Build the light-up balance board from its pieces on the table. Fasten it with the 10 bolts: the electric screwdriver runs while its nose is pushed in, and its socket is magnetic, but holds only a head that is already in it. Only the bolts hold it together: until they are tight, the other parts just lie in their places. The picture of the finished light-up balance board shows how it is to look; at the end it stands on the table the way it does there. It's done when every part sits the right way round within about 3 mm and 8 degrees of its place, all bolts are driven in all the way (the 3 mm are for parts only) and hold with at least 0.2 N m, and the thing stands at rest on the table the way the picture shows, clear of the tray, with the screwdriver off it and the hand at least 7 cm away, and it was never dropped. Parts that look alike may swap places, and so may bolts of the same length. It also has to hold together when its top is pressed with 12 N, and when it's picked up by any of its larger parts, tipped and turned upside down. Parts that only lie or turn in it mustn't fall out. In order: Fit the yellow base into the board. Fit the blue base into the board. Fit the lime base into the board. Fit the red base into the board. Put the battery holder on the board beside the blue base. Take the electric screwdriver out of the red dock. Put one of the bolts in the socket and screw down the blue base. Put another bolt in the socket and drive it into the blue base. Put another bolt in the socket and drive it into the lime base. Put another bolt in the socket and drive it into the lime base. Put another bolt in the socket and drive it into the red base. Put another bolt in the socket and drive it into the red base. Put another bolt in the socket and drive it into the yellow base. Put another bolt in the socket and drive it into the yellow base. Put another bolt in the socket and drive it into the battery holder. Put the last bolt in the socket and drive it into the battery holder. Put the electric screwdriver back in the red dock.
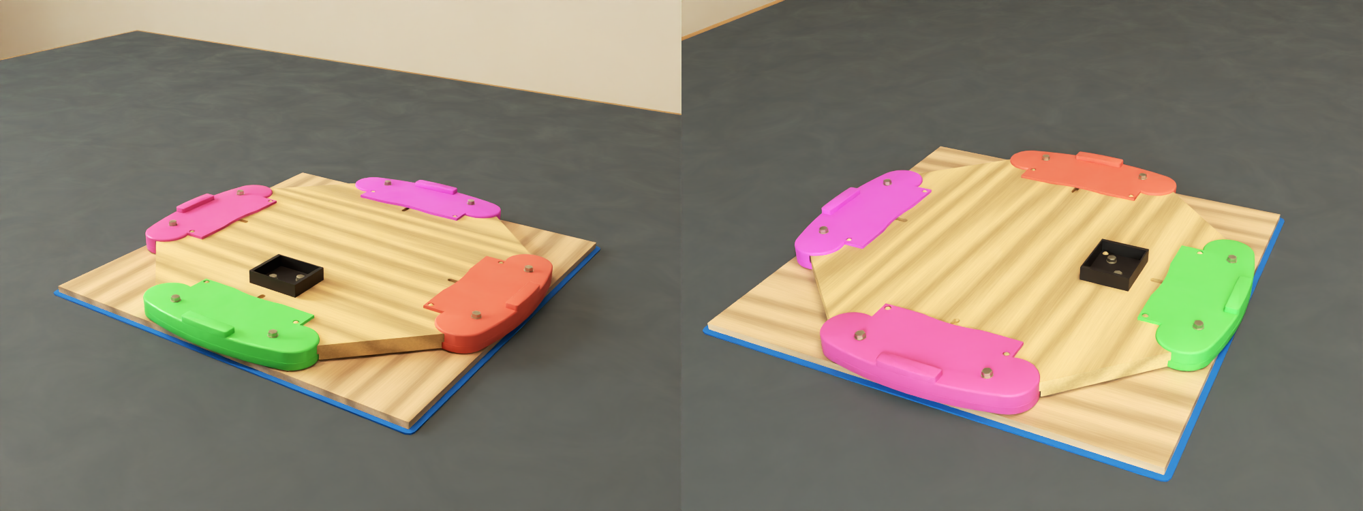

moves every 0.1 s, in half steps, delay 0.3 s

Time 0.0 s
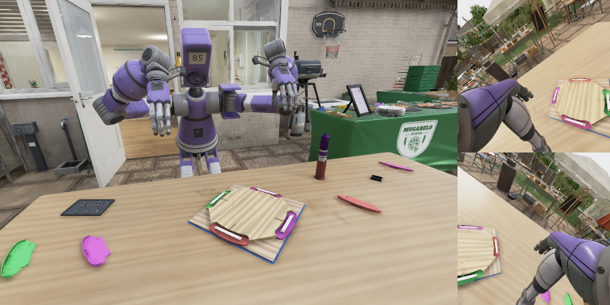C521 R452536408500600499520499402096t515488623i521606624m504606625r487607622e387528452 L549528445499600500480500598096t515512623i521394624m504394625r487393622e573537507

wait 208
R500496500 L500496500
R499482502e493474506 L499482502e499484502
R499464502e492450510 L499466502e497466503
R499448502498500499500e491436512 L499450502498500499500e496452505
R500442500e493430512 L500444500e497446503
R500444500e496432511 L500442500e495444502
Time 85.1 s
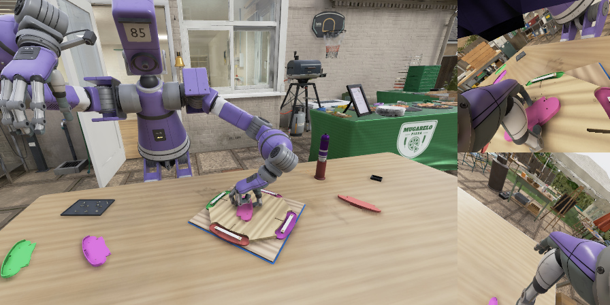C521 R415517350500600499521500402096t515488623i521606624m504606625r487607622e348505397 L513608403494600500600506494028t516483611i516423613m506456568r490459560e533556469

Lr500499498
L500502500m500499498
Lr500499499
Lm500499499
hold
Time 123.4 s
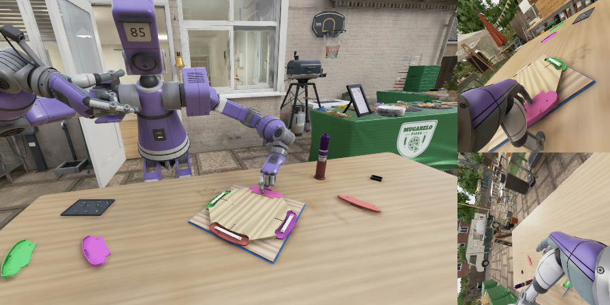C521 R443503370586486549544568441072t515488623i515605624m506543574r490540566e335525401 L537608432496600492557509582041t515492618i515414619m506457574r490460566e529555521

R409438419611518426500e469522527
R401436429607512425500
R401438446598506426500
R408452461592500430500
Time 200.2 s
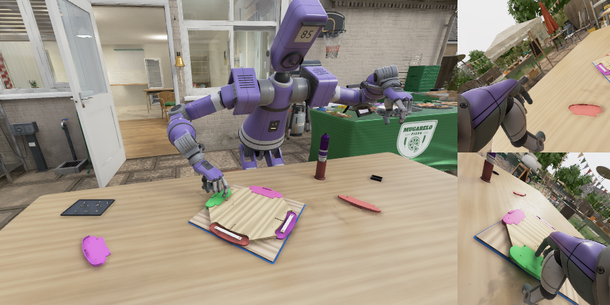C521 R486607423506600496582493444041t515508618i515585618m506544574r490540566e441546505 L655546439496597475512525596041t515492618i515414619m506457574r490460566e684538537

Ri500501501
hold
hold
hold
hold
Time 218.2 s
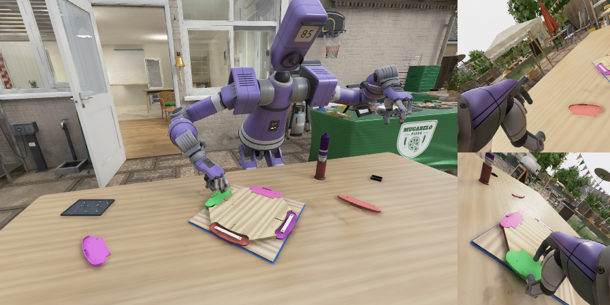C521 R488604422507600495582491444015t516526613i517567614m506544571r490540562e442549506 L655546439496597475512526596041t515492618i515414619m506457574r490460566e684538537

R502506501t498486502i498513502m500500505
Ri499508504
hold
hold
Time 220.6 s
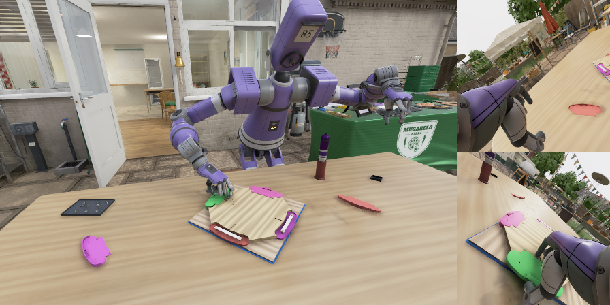C521 R491610421510599493582488445037t515511613i515582614m506544574r490540566e443551504 L655546439496597475512526596041t515492618i515414619m506457574r490460566e684538537

hold
hold
Ri499502501e511524506
hold
hold
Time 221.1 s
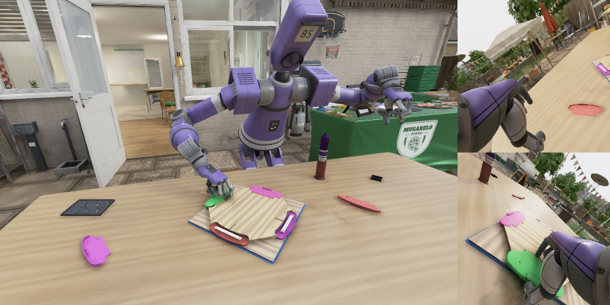C521 R491610421511599492582487445037t515511613i515582614m506544574r490540566e443552505 L655546439496597475512526596041t515492618i515414619m506457574r490460566e684538537

hold
hold
Rt500503496i500499497
R500504500t500504500i500497500m500500499r500500499
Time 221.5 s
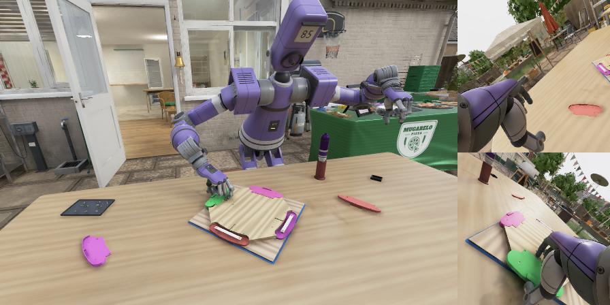C521 R491610421511599492582487445037t515511613i515582614m506544574r490540566e445555506 L655546439496597475512526596041t515492618i515414619m506457574r490460566e684538537

R500502500t500508499i501492499m500500497r500500497
Rt501511499i502488498
R499502502t500507498i501493498m500500497r500500497
Rt500510497i501492497m500500497r500500497
R500504500m500500497
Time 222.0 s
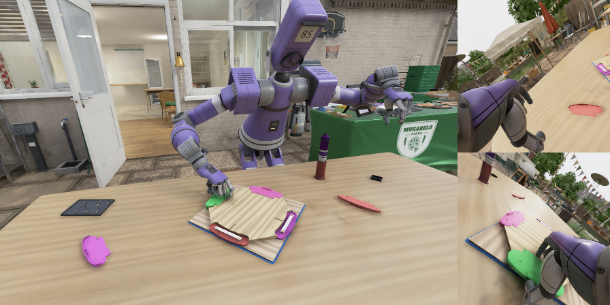C521 R491610421510599492582487445033t515513612i515580613m506544573r490540565e444555505 L655546439496597475512525596041t515492618i515414619m506457574r490460566e684538537

Ri501492498m500500497r500500497
Rt501509499i501492498m500500497r500501497
Rm500500497
Rm500500497r500501497
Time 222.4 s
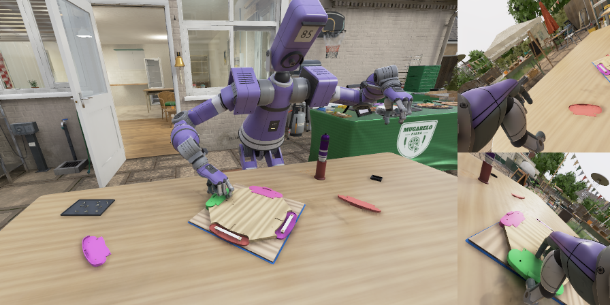C521 R491610421510599492582487445029t515516610i516577611m506544569r490540561e444555505 L655546439496597475512526596041t515492618i515414619m506457574r490460566e684538537

Rm500500497
Ri501491497r500501498
Rm500501498
Rr500501499
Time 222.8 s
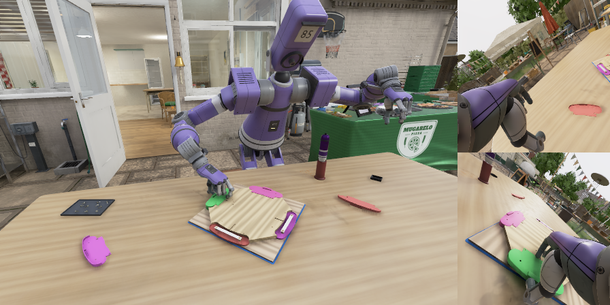C521 R491610421510599492582487445029t515516610i516577611m506544565r490542557e444555505 L655546439496597475512526596041t515492618i515414619m506457574r490460566e684538537

Re512524507
hold
hold
hold
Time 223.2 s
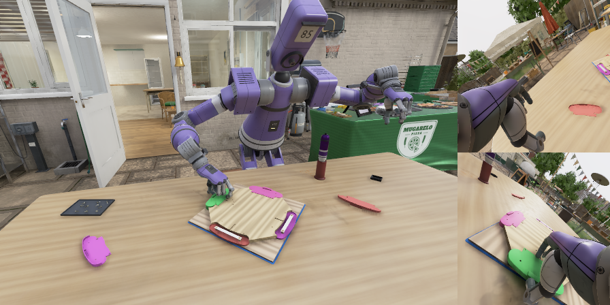C521 R491610421510599493582487445030t515516610i515577611m506545563r490543556e445556506 L655546439496597475512526596041t515492618i515414619m506457574r490460566e684538537

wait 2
R500500500
R500496500
R500494500
R500492500
R500492500
hold
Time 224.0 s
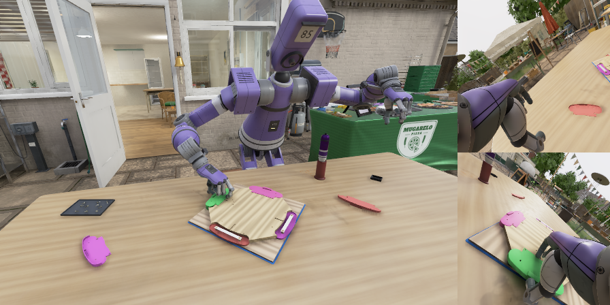C521 R491609421510599493582488445030t515516610i515577611m506545563r490543556e446558506 L655546439496597475512525596041t515492618i515414619m506457574r490460566e684538537

hold
hold
hold
hold
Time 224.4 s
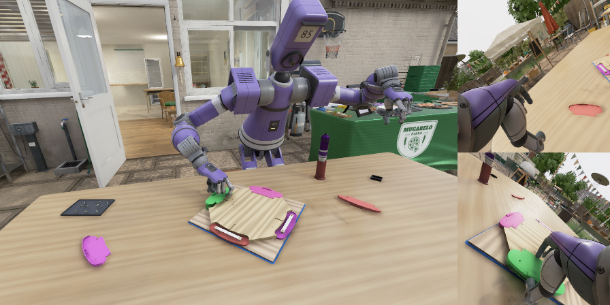C521 R491608421510599493582488445030t515516610i515577611m506545563r490543556e446557506 L655546439496597475512525596041t515492618i515414619m506457574r490460566e684538537

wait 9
Rt500508499
hold
Rt500508498
hold
hold
hold
hold
hold
hold
hold
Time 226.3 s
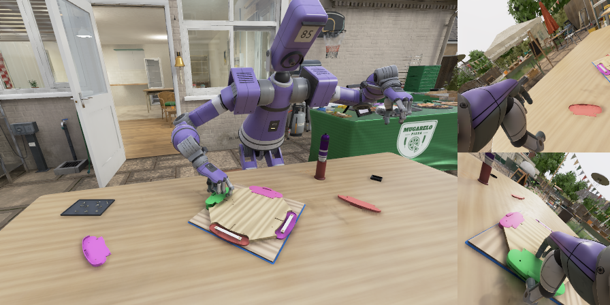C521 R491608421510599493582488445030t516516610i515577611m506545563r490543556e446557506 L655546439496597475512525596041t515492618i515414619m506457574r490460566e684538537

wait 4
R498500499
R496502499500500496500t499508499
R496502499498498493500
R496504499498498493500
R499504497498500495500t500508499
R499504497
R498502499501500498500
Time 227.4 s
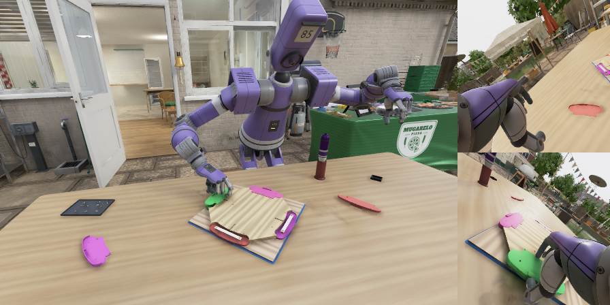C521 R490609421514599492582484446030t515516610i515578611m506545563r490543556e446559506 L655546439496597475512525596041t515492618i515414619m506457574r490460566e684538537

hold
hold
hold
hold
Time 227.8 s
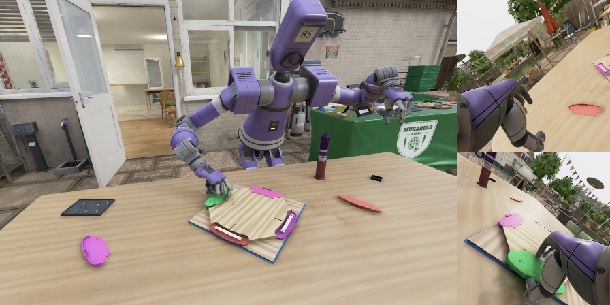C521 R490609421515598492582483445030t515516610i515578611m506545563r490543556e447559507 L655546439496597475512525596041t515492618i515414619m506457574r490460566e684538537

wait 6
R502504501
R502506501
R503506499
R503506499
R503504499
Ri502491497
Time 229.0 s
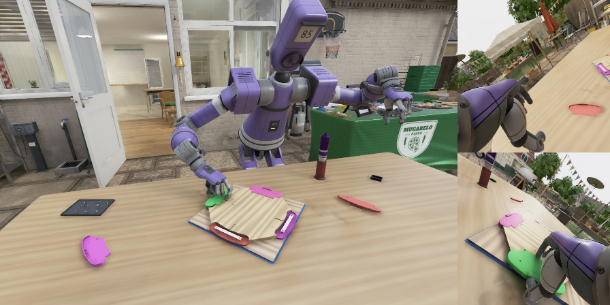C521 R490610421515598492582483445030t515516610i515578611m506545563r490543556e447559507 L655546439496597475512525596041t515492618i515414619m506457574r490460566e684538537

hold
hold
R500504500t501508499
hold
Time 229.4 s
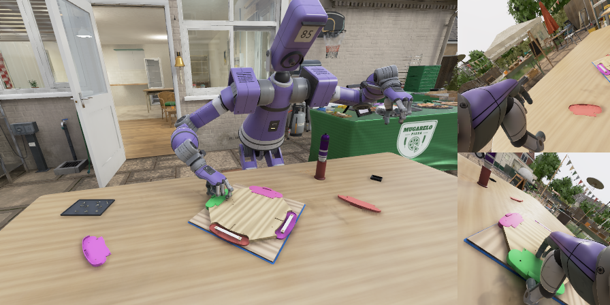C521 R490610420516598492582483445030t515516610i516578611m506545563r490543556e447560506 L655546439496597475513526596041t515492618i515414619m506457574r490460566e684538537

Re507512503
hold
hold
hold
hold
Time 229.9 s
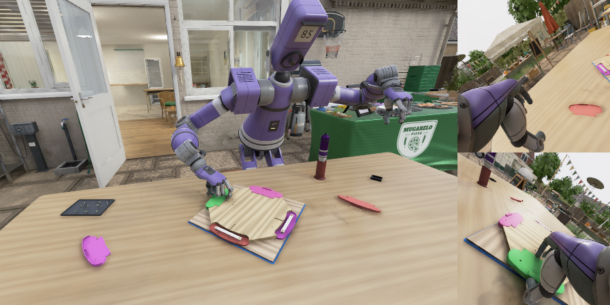C521 R490610420516598492582483445030t515516610i516578610m506545563r490543556e448561506 L655546439496597475512526596041t515492618i515414619m506457574r490460566e684538537

Rt500506500i500493498
R500502500t500502500i500498500
R500500500t500500501i500500501
R500498500t499499502i500501503
R499496502t500500501i500500501
R497494501t499499502i500501501
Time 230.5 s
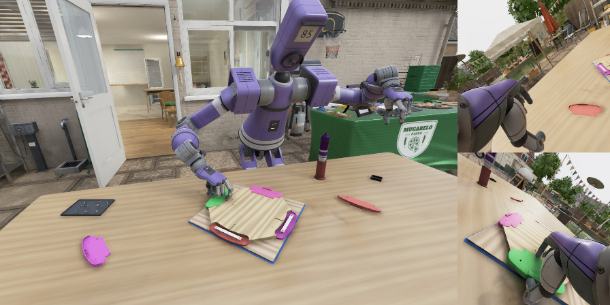C521 R490610420515598492582483445030t515516610i516578611m506545563r490543556e448561506 L655546439496597475512525596041t515492618i515414619m506457574r490460566e684538537

R497492501t500496506i500504506
R497488501499500502500i500504507m500500501r500500501
R497486503t501495505i500504505m500499505r500498505
R489484507502502507500i500502501m500500506r500497506
